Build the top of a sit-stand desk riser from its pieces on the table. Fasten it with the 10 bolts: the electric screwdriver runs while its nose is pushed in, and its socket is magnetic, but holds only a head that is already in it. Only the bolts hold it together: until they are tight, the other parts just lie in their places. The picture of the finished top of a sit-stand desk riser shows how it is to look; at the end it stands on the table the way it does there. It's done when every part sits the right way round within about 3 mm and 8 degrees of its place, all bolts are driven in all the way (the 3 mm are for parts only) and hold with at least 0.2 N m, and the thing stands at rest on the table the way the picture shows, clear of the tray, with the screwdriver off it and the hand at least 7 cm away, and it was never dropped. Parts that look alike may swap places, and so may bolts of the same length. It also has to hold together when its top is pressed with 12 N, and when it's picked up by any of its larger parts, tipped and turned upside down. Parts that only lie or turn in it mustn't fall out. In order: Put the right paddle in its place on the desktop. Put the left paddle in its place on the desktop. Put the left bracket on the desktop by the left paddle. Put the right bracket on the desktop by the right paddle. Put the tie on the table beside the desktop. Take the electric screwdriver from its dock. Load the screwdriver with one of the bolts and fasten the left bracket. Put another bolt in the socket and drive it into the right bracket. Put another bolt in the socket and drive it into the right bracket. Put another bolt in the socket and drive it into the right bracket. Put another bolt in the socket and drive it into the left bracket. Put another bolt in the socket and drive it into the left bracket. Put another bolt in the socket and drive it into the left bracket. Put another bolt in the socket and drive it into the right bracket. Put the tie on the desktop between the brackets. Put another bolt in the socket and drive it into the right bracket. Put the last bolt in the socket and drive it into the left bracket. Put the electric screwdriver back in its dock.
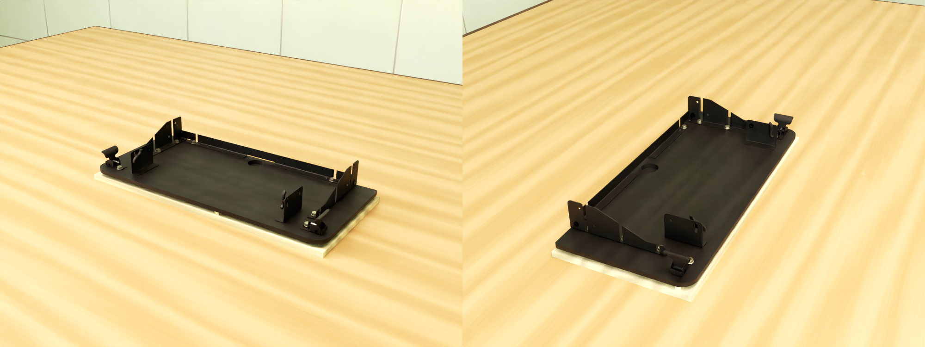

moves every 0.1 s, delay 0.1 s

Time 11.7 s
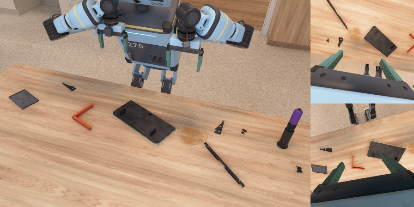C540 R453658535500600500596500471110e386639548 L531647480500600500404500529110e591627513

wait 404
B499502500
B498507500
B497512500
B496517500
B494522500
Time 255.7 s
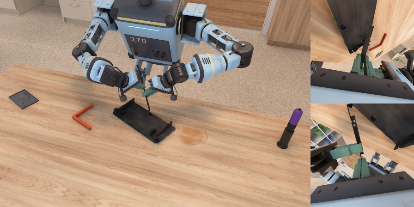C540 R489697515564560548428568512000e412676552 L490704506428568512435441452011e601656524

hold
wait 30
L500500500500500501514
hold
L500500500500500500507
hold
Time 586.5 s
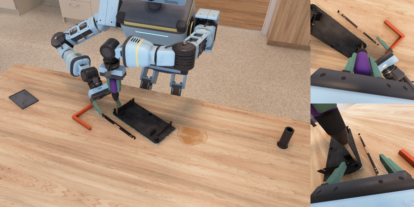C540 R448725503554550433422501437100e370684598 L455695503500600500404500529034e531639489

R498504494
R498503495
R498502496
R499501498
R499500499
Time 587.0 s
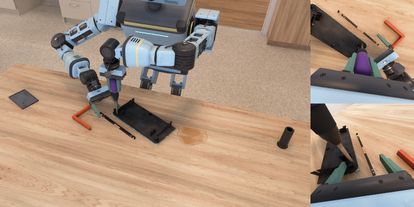C540 R447727500555550433422501438100e370685596 L455695503500600500404500529034e531639489

hold
R499500499
hold
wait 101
L500502500
L500503500
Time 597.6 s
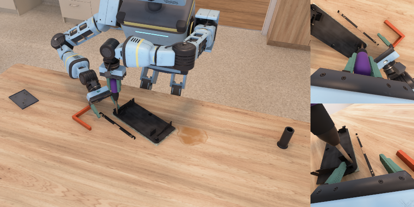C540 R446727499555550433422501437100e370685596 L455695503500600500404500529034e531639489

L500504500
L500505500
L500505500
hold
L500504500
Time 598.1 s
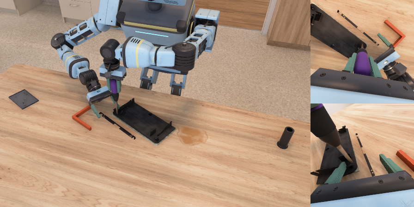C540 R446727499555550433422501437100e370685596 L455696504500600500404500529034e531639489

hold
L500504500
hold
L500504500
hold
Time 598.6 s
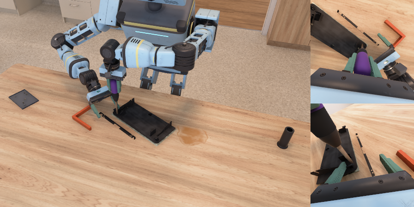C540 R446727499555550433422501437100e370685596 L455696504500600500404500529034e531639489

L500504500
hold
L500504500
hold
hold
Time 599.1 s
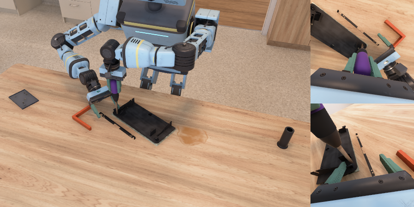C540 R446727499555550433422501437100e370685596 L455696504500600500404500529034e531640489

hold
L500504500
hold
hold
L500504500
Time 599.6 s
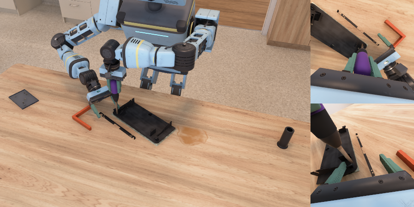C540 R446727499555550433422501437100e370685596 L455696504500600500404500529034e531640489

hold
L500504500
hold
L500504500
hold
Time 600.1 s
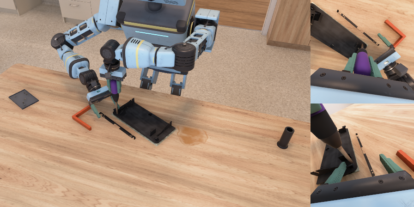C540 R446727499555550433422501437100e370685596 L455696504500600500404500529034e531640489

L500504500
hold
hold
L500504500
hold
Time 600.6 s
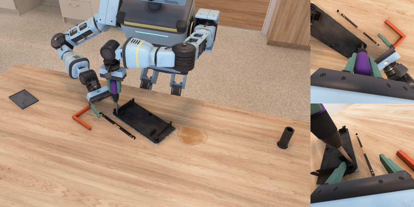C540 R446727499555550433422501437100e370685596 L455697503500600500404500529034e531640489

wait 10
L500502500
L500499500
L500498500
L500499500
hold
hold
